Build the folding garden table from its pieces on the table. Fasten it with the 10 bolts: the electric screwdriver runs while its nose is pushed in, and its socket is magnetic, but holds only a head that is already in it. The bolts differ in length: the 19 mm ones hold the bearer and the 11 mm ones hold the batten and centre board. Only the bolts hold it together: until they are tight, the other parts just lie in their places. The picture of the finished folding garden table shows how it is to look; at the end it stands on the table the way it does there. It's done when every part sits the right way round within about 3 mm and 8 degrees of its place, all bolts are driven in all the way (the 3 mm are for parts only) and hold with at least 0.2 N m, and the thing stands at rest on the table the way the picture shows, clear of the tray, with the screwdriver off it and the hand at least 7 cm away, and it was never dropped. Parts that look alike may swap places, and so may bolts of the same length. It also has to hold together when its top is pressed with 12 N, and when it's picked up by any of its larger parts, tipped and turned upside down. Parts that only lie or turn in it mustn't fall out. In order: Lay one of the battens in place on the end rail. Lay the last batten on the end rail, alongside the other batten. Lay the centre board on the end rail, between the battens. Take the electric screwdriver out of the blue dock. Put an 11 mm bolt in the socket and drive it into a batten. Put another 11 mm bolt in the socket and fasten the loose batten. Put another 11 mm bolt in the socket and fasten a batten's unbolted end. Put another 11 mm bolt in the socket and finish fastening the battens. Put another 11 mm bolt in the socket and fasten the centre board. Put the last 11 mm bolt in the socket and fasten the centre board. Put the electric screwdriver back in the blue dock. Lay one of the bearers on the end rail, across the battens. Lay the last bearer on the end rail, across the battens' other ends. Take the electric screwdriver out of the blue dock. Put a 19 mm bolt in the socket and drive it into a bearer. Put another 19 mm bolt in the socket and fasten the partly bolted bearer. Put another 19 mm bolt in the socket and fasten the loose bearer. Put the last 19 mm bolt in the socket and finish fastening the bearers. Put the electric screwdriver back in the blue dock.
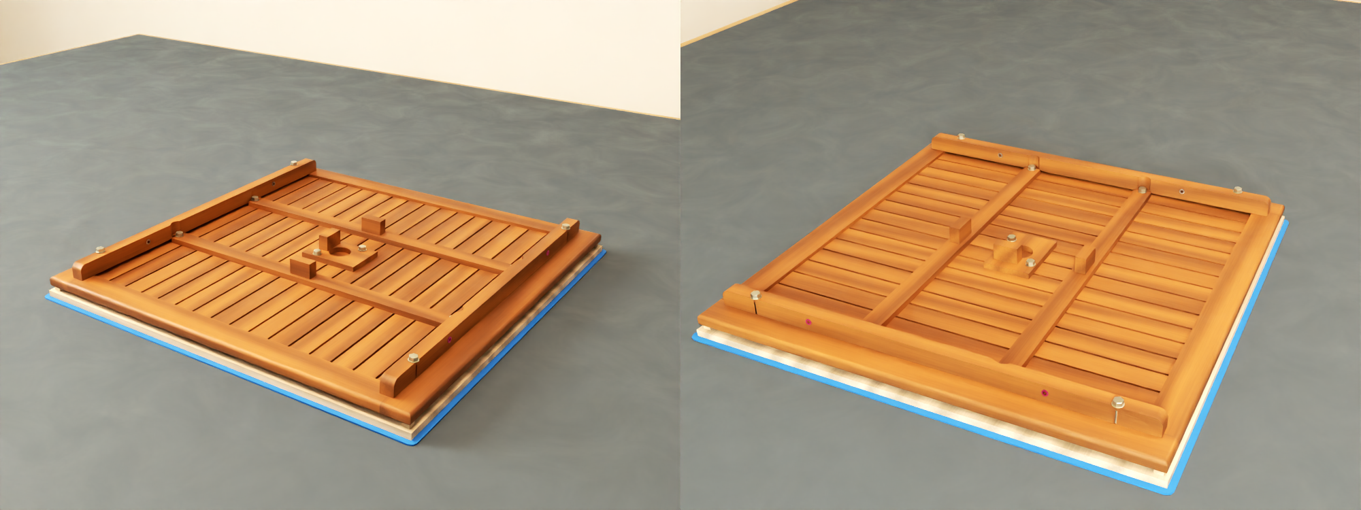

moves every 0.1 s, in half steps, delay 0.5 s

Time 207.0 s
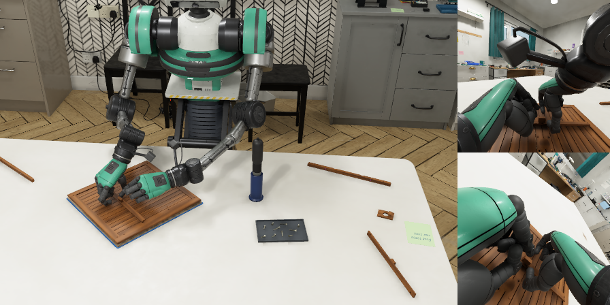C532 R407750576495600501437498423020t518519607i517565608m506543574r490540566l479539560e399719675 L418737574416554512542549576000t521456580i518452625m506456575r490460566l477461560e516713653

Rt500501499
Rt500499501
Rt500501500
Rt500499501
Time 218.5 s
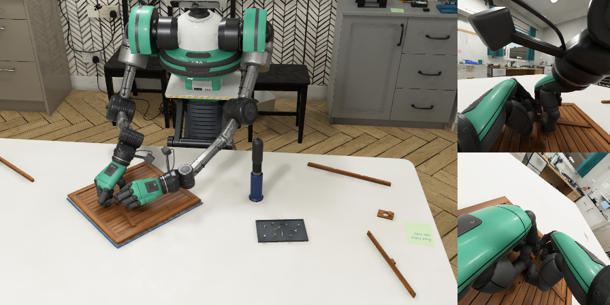C532 R406752576496600500437498423010t517529607i517565608m506543574r490540566l479539560e399719675 L412742573416553512542549576000t521456580i518452625m506456575r490460566l477461560e509708650

hold
hold
hold
hold
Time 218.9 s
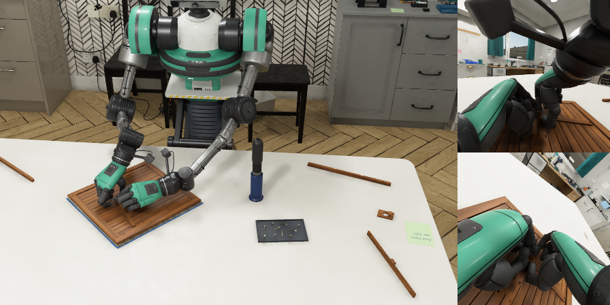C532 R406752576496600500437498423010t517529607i517565608m506543574r490540566l479539560e399719675 L412744573416554512542549576000t521456580i518452625m506456575r490460566l477461560e508707649

hold
hold
Rt499500500
hold
Rt499500499
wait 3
Rt501500501
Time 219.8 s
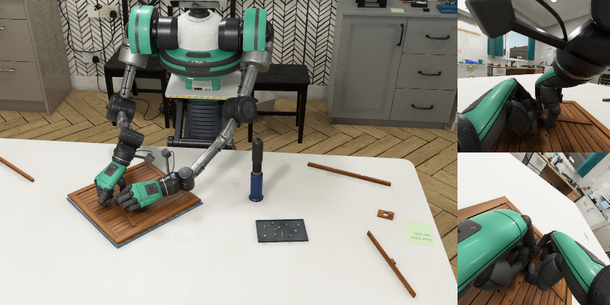C532 R407752576496600500437498423010t518529607i517565608m506543574r490540566l479539560e399719676 L412744573416554512542549576000t521456580i518452625m506456575r490460566l477461560e508706649

hold
hold
hold
hold
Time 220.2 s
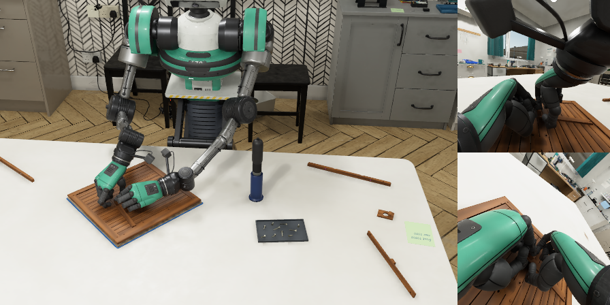C532 R407752576496600500437498423010t517529606i517565608m506543574r490540566l479539560e399719675 L412744573416554512542549576000t521456580i518452625m506456575r490460566l477461560e508706649

Rt500501500
hold
hold
hold
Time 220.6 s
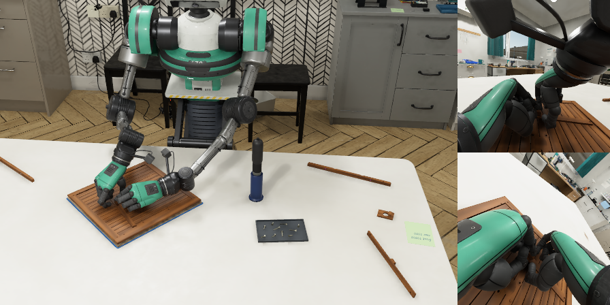C532 R407752576496600500437498423010t518529607i517565608m506543574r490540566l479539560e399719675 L412744573416554512542549576000t521456580i518452625m506456575r490460566l477461560e508706649

hold
hold
hold
Rt499500499
hold
hold
Rt500499500
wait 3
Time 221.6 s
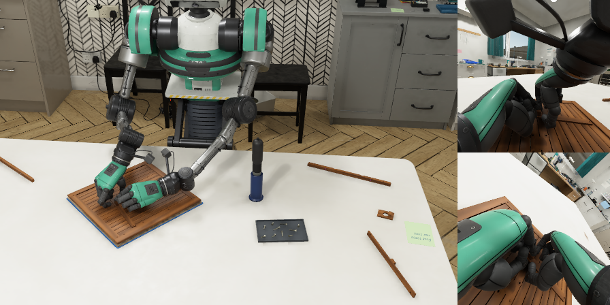C532 R407752576496600500437498423010t518529606i517565608m506543574r490540566l479539560e399719676 L412744573416554512542549576000t521456580i518452625m506456575r490460566l477461560e508706649

hold
hold
Rt500500501
hold
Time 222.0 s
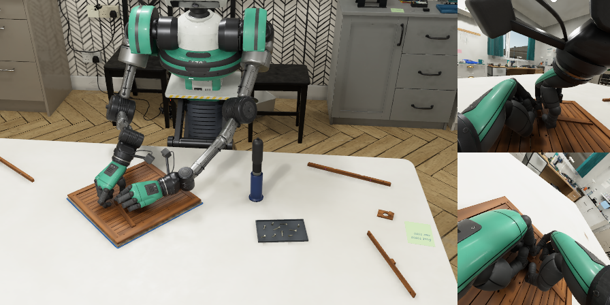C532 R407752576496600500437498423010t517529606i517565608m506543574r490540566l479539560e399719675 L412744573416554512542549576000t521456580i518452625m506456575r490460566l477461560e508706649

hold
hold
Rt501500500
hold
hold
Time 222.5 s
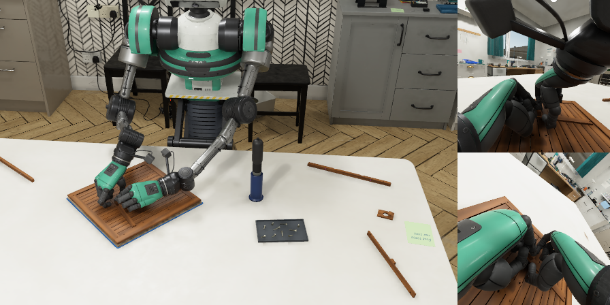C532 R407752576496600500437498423010t517529606i517565608m506543574r490540566l479539560e399719675 L412744573416554512542549576000t521456580i518452625m506456575r490460566l477461560e508706649

hold
hold
hold
Rt499500499
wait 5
Rt500500501
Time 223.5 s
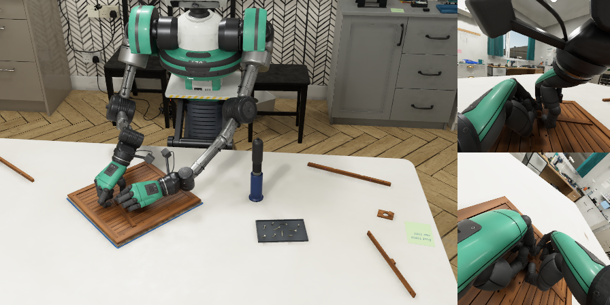C532 R407752576496600500437498423010t518529607i517565608m506543574r490540566l479539560e399719675 L412744573416554512542549576000t521456580i518452625m506456575r490460566l477461560e508706649

hold
hold
hold
hold
hold
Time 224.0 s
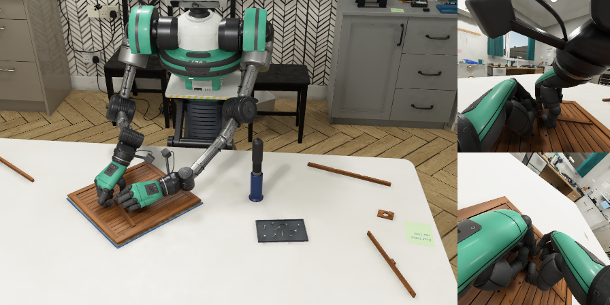C532 R407752576496600500437498423010t517529606i517565608m506543574r490540566l479539560e399719675 L412744573416554512542549576000t521456580i518452625m506456575r490460566l477461560e508706649

hold
hold
hold
Rt500500499
hold
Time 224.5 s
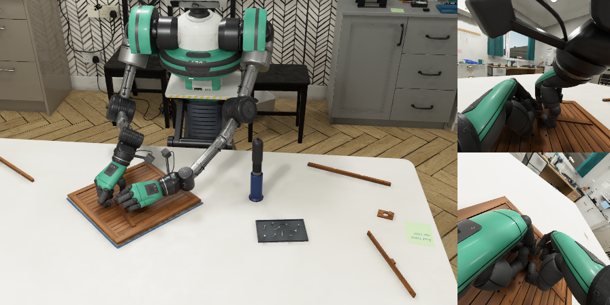C532 R407752576496600500437498423010t517529607i517565608m506543574r490540566l479539560e399719675 L412744573416554512542549576000t521456580i518452625m506456575r490460566l477461560e508706649

hold
hold
Rt501500500
hold
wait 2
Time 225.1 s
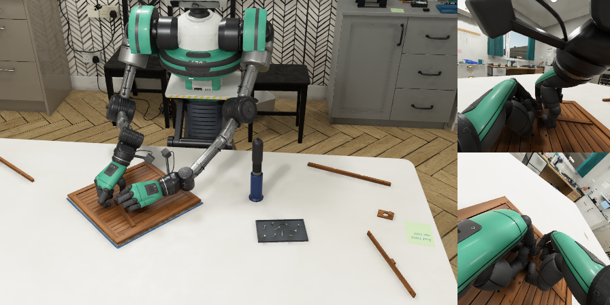C532 R407752576496600500437498423010t517529606i517565608m506543574r490540566l479539560e399719675 L412744573416554512542549576000t521456580i518452625m506456575r490460566l477461560e508706649

hold
Rt500500501
L500502500
Rt499500501 L500508500
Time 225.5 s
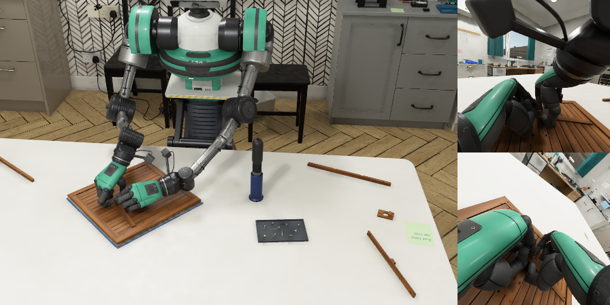C532 R407752576496600500437498423010t518529606i517565608m506543574r490540566l479539560e399719676 L412744573416554512542549576000t521456580i518452625m506456575r490460566l477461560e508706649

L500512500
L500516500
L500518500
Rt500500499 L500518500i499500500
hold
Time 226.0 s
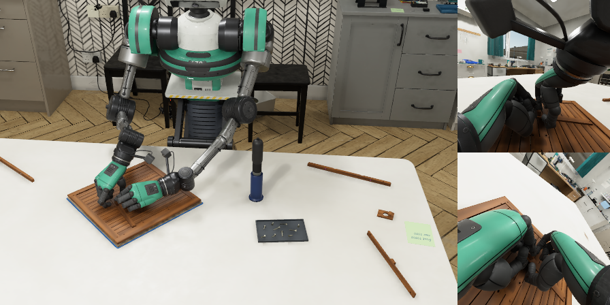C532 R407752576496600500437498423010t518529606i517565608m506543574r490540566l479539560e399719676 L412744573416554512542549576000t521456580i518452625m506456575r490460566l477461560e508706649

L502514501
hold
hold
L500514500i500501500
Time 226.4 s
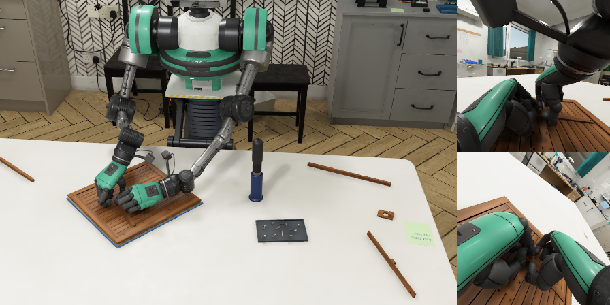C532 R407751576496600500437498423010t517529607i517565608m506543574r490540566l479539560e399719675 L412746572416553512542550576000t521456580i518452625m506456575r490460566l477461560e505704648

hold
hold
L502512501i500501500
Li500502499
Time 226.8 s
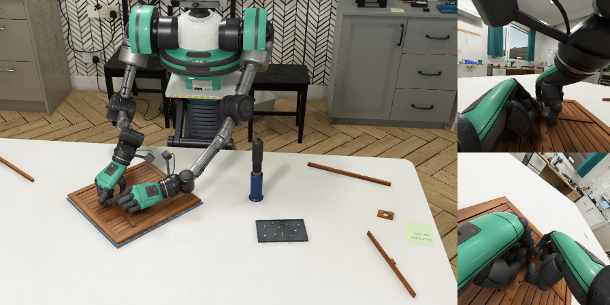C532 R407751576496600500437498423010t517529606i517565608m506543574r490540566l479539560e399719676 L412746572416553512542550576000t521456580i517451625m506456575r490460566l477461560e505705648

hold
Li500501500
hold
Li499499500
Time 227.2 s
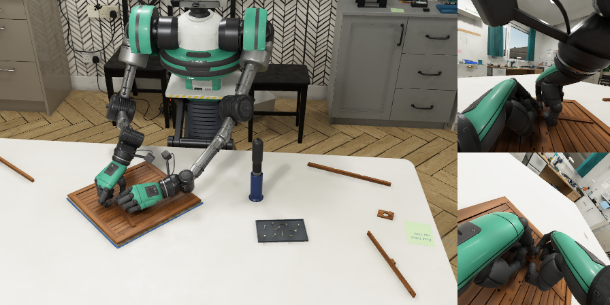C532 R407751576496600500437498423010t517529606i517565608m506543574r490540566l479539560e399719676 L412746572416553512542550576000t521456580i517452625m506456575r490460566l477461560e505704648

hold
Li499499500
Le472506518
L502510501
hold
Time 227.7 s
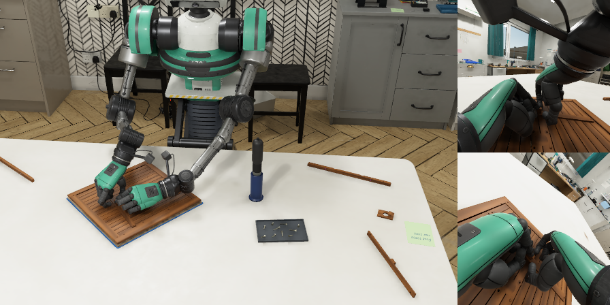C532 R407751576496600500437498423010t517529606i517565608m506543574r490540566l479539560e399719675 L412746572416553512542549576000t521456580i517453624m506456575r490460566l477461560e505705648

Rt500498501i500502500
Rt499492500i499508499 L500512500i499499500
Rt498490500i499511500 L500512500i499498501
Rt498491500 Li500499500
Rt499496500i499504500
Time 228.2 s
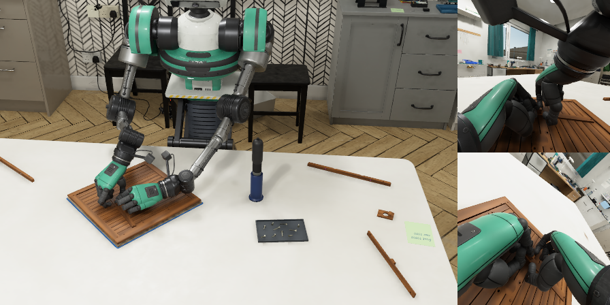C532 R407752576496600500437498423010t517529606i517565608m506543574r490540566l479539560e399719676 L412746572416553512542550576000t521456580i517453624m506456575r490460566l477461560e502705651

Rt500498500
hold
R500502500
R502502501 L502512501
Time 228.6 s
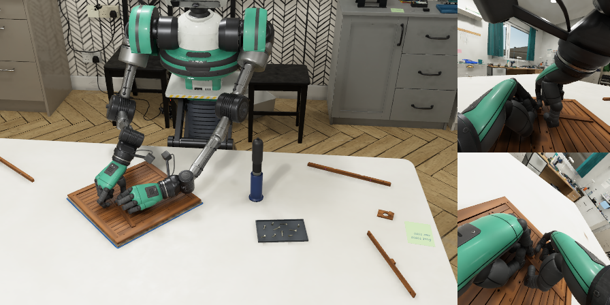C532 R407751576496600500437498423021t516522606i517572608m506543574r490540566l479539560e399719676 L412746572416553512542550576000t521456580i517452624m506456575r490460566l477461560e502705650

hold
R503500499 Li499499500
R503500499
R503500499
hold
